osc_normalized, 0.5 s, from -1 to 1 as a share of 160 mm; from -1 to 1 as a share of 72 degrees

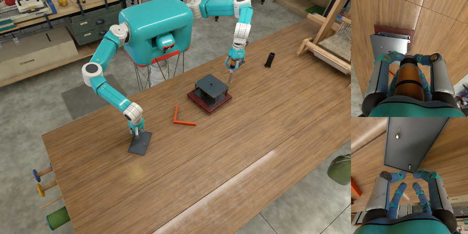R 495 -403 827, -23 10 -97, -91 -37 17, 24, tips 0 -19 123, 19 0 123, 0 19 123, -18 0 123. L 542 183 1033, 2 -1 -100, 47 88 0, 28, tips 0 20 122, 22 0 122, 0 -21 122, -19 0 121. Base. Camera 1206 -613 1845, -52 33 -79, 53 85 0

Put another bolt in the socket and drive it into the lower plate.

[0.000, 0.000, 0.000, 0.000, 0.000, 0.000, 0.61, 0.000, 0.000, 0.000, 0.000, 0.000, 0.000, 0.000, 0.000, 0.000, 0.000, 0.000, 0.000, -0.004, 0.009, -0.096, 0.000, 0.000, 0.000, 0.79, 0.000, 0.000, 0.000, 0.000, 0.000, 0.000, 0.000, 0.000, 0.000, 0.000, 0.000, 0.000, 0.000, 0.000, 0.000]
